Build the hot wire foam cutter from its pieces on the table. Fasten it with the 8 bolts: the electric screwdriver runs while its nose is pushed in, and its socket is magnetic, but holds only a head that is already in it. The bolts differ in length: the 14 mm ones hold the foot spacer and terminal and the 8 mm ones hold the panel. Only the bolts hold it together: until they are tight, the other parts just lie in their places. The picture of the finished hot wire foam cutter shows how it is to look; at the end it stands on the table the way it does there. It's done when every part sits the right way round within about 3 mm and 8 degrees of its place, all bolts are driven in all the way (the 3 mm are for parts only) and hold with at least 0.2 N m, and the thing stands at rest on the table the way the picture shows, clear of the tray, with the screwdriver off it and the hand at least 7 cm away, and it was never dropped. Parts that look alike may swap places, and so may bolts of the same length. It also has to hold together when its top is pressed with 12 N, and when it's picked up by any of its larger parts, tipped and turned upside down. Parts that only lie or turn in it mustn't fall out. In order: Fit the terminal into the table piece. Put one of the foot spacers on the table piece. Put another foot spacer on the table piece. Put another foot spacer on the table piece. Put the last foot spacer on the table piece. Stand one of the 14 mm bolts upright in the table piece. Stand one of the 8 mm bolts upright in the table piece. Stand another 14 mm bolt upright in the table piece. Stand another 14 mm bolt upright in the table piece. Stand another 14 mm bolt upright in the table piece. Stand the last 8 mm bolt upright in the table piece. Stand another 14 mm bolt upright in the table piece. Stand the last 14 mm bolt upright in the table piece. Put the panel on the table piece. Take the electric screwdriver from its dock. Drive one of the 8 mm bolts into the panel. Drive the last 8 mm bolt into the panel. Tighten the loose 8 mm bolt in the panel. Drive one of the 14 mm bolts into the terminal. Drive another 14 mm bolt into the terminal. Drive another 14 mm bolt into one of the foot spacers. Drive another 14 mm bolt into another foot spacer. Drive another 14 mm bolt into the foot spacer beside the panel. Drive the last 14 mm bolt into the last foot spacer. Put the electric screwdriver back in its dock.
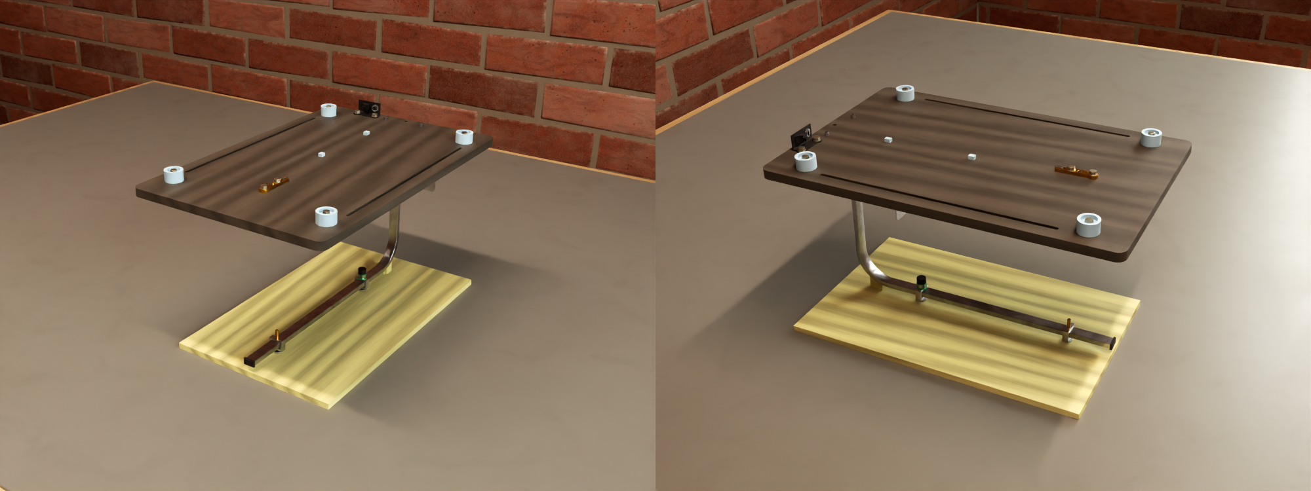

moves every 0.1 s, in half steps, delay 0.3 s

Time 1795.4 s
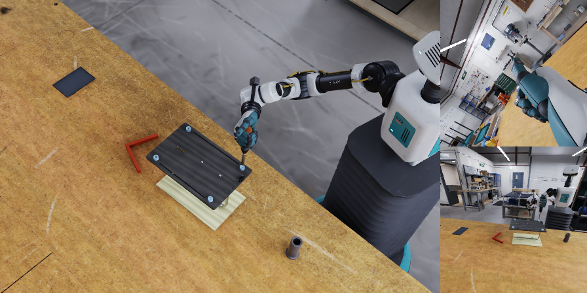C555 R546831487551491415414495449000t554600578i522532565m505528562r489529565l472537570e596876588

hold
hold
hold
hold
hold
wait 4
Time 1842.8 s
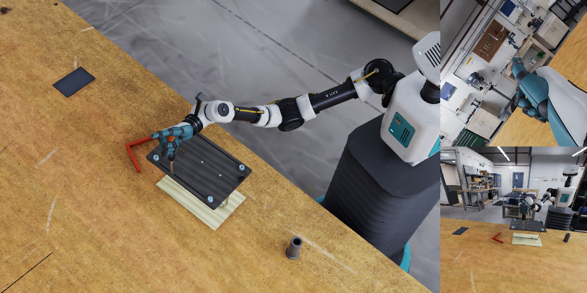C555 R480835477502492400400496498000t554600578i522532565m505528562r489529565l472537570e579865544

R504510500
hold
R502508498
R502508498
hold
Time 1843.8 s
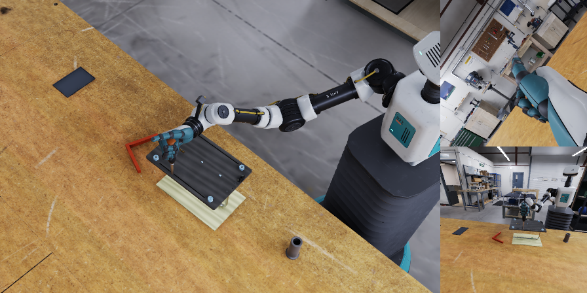C555 R480838476502493400400496499000t554600578i522532565m505528562r489529565l472537570e580866544

R504506500
hold
hold
hold
hold
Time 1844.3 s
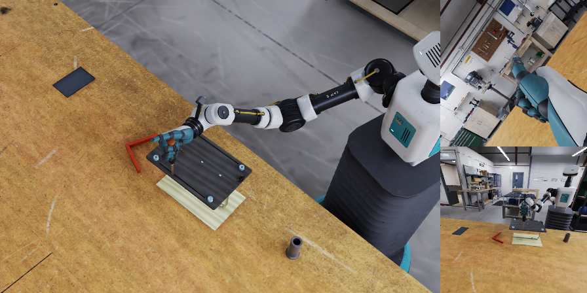C555 R480838476502494400400496499000t554600578i522532565m505528562r489529565l472537570e579865544

hold
hold
hold
R502504502
R502498504
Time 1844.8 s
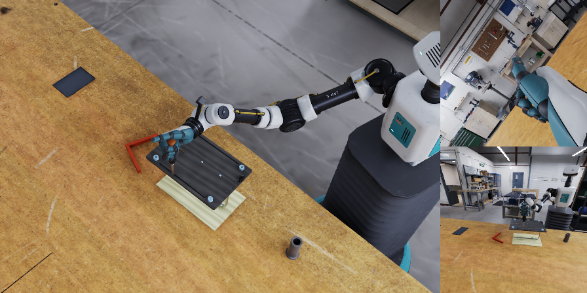C555 R480838476502494400400496499000t554600578i522532565m505528562r489529565l472537570e580866544

R502492504
R502486502
R504478500
R504466500
R506464499
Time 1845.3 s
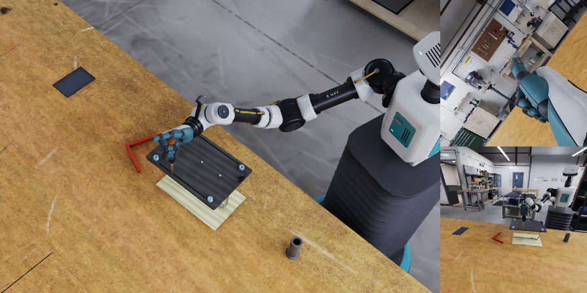C555 R480837477502493400400496498000t554600578i522532565m505528562r489529565l472537570e579865544

hold
hold
R504494500
R504494500
hold
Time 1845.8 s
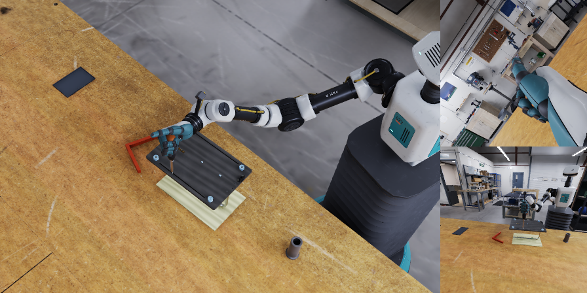C555 R480833477502492400400496498000t554600578i522532565m505528562r489529565l472537570e579864544

hold
hold
hold
hold
hold
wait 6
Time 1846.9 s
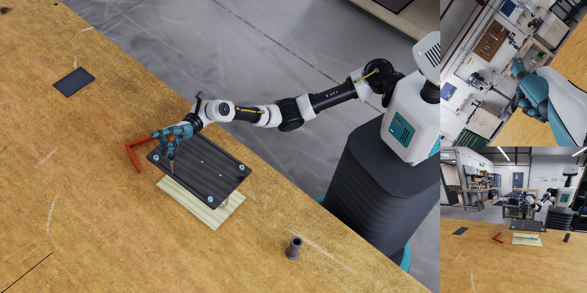C555 R480833477502492400400496498000t554600578i522532565m505528562r489529565l472537570e579864544

hold
hold
hold
hold
hold
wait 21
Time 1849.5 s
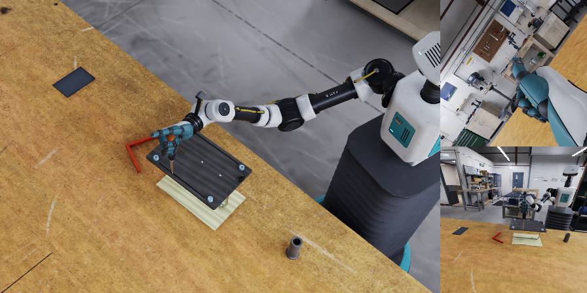C555 R480833477502492400400496498000t554600578i522532565m505528562r489529565l472537570e579864544

hold
hold
hold
hold
hold
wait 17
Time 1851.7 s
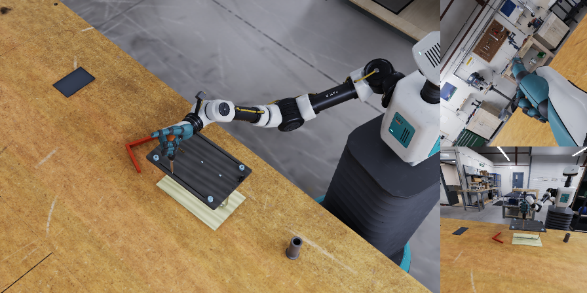C555 R480833477502492400400496498000t554600578i522532565m505528562r489529565l472537570e579864544

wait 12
R508492497
R521478488502496500500
R540464476502490500500
R562456461500486502500
R579462451500482502500
R587472447500480502500
R587480447500482502500
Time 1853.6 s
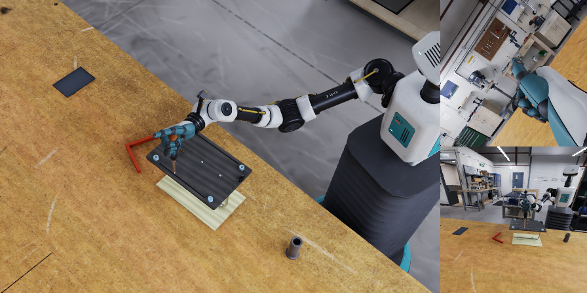C555 R483830474505492400400496496000t554600578i522532565m505528562r489529565l472537570e579865543

R585490445500482502500
R582496443500482500500
R569506452500486500500
R553512466500490502500
R538514480500494502500
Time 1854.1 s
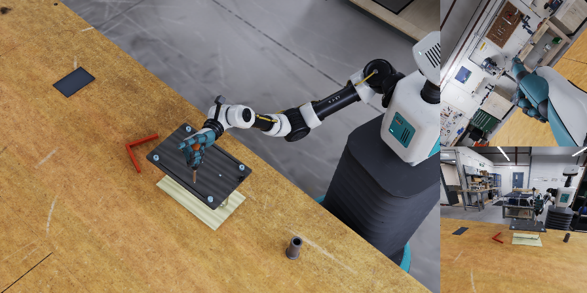C555 R504824462520491402402495481000t554600578i522532565m505528562r489529565l472537570e585871537

R527512487
R517508492502498500500
R508506497
R504502500500498502500
hold
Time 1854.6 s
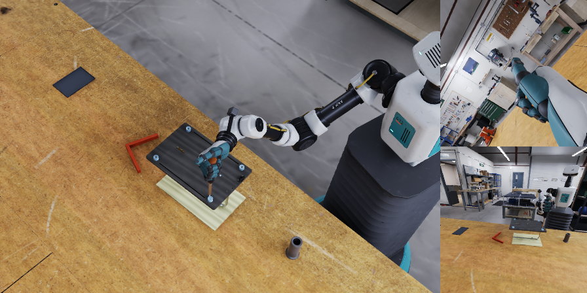C555 R516828454527491404404495473000t554600578i522532565m505528562r489529565l472537570e591877533

hold
R504496500502500500500
hold
hold
hold
hold
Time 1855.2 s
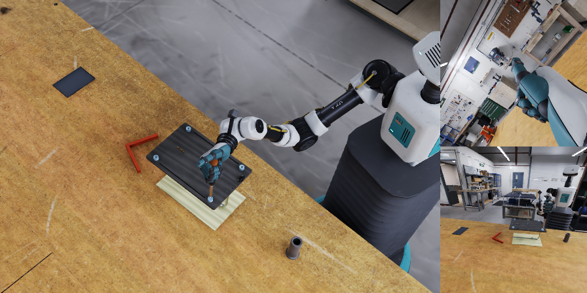C555 R516829453528491404404495472000t554600578i522532565m505528562r489529565l472537570e591878533

hold
hold
hold
hold
hold
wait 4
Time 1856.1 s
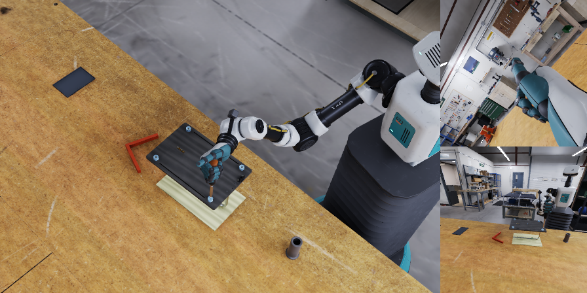C555 R516829453528491404404495472000t554600578i522532565m505528562r489529565l472537570e591878533

hold
hold
hold
hold
hold
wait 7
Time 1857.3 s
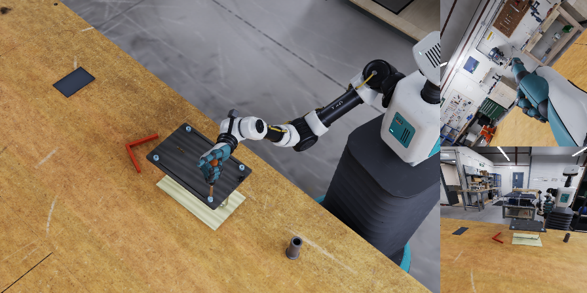C555 R516829453528491404404495472000t554600578i522532565m505528562r489529565l472537570e591878533

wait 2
R504496498
R504498496
R504500498
R504504500
R504504500
R504502500
hold
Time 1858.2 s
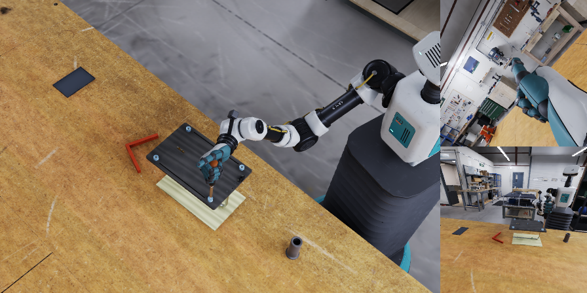C555 R516830453528491404404495472000t554600578i522532565m505528562r489529565l472537570e591878533

hold
hold
hold
hold
hold
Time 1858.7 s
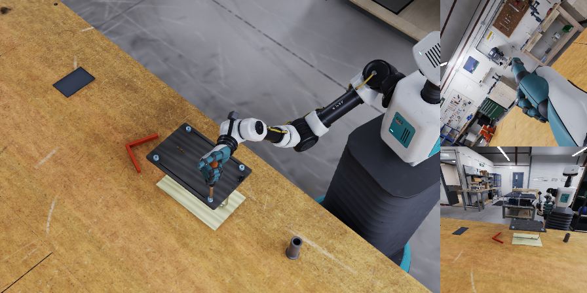C555 R516831453528491404404495472000t554600578i522532565m505528562r489529565l472537570e592879533

hold
hold
hold
R504496500
hold
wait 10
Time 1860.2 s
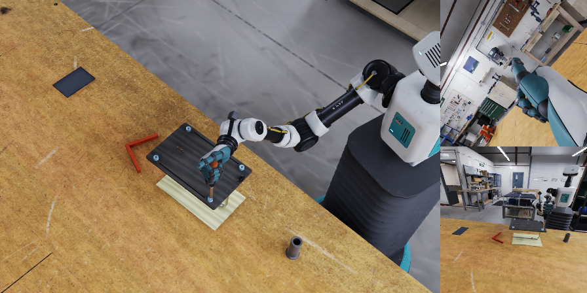C555 R517831453528491404404495472000t554600578i522532565m505528562r489529565l472537570e592879533

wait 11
R502494502
R502496504
hold
R504498500
hold
R504498500
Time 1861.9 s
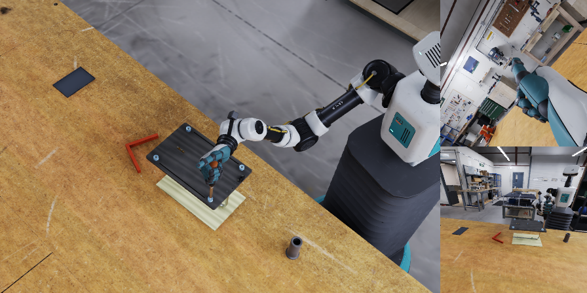C555 R516831453528491404404495472000t554600578i522532565m505528562r489529565l472537570e592879534

R504498500
R504498500
R504498500
R504496500
hold
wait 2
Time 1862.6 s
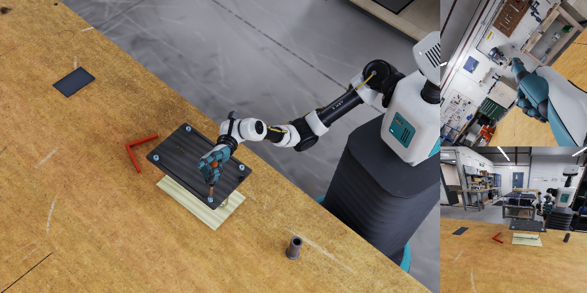C555 R517832454528491404404495472000t554600578i522532565m505528562r489529565l472537570e592879534

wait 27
R502494500
R502490500
R504488500
hold
hold
hold
hold
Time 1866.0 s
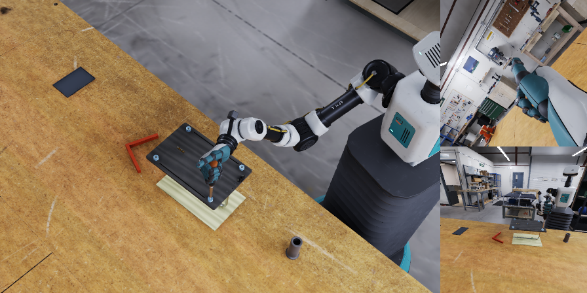C555 R516831454528491404404495472000t554600578i522532565m505528562r489529565l472537570e592879534

hold
hold
hold
hold
hold
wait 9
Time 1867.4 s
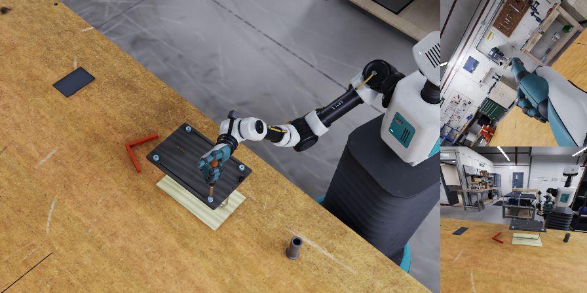C555 R516831454528491404404495472000t554600578i522532565m505528562r489529565l472537570e592879534

hold
hold
hold
hold
hold
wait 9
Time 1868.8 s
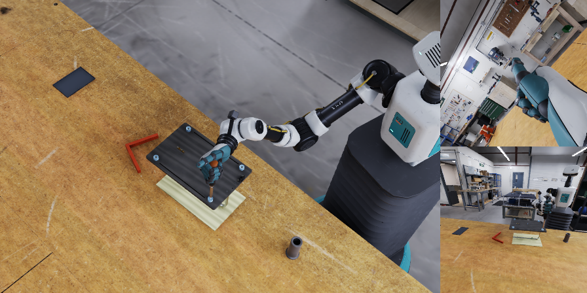C555 R516831454528491404404495472000t554600578i522532565m505528562r489529565l472537570e592879534

hold
hold
hold
hold
hold
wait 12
